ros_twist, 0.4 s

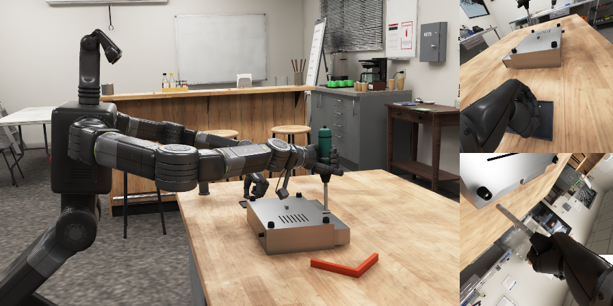R 734 -306 1000, 93 -35 -8, 33 92 -19, 0, tips 37 65 101, 19 34 73, 6 32 73, -9 28 70, -20 27 69. L 564 183 775, -29 -25 -93, -49 87 -8, 0, tips 18 -40 106, 19 -52 108, 7 -44 63, -10 -43 56, -22 -42 51. Base. Camera 179 -1571 1303, 17 97 -19, 98 -18 -4

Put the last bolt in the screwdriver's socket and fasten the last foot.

right_twist: {linear: {x: 0.001, y: 0.003, z: 0.007}, angular: {x: 0.01, y: 0.01, z: 0.00}}
right_gripper: {position: 0.000}
right_thumb: {thumb_x: 0.000, thumb_y: 0.000, thumb_z: 0.000}
right_index: {index_x: 0.000, index_y: 0.000, index_z: 0.000}
right_middle: {middle_x: -0.001, middle_y: 0.000, middle_z: -0.002}
right_ring: {ring_x: 0.000, ring_y: 0.000, ring_z: 0.000}
right_little: {little_x: 0.000, little_y: 0.000, little_z: 0.000}
left_twist: {linear: {x: 0.002, y: 0.001, z: 0.007}, angular: {x: 0.00, y: 0.00, z: 0.00}}
left_gripper: {position: 0.000}
left_thumb: {thumb_x: 0.000, thumb_y: -0.001, thumb_z: -0.004}
left_index: {index_x: 0.000, index_y: 0.000, index_z: 0.000}
left_middle: {middle_x: 0.000, middle_y: 0.000, middle_z: 0.000}
left_ring: {ring_x: 0.000, ring_y: 0.000, ring_z: 0.000}
left_little: {little_x: 0.000, little_y: 0.000, little_z: 0.000}
cmd_vel: {linear: {x: 0.000, y: 0.000}, angular: {z: 0.000}}
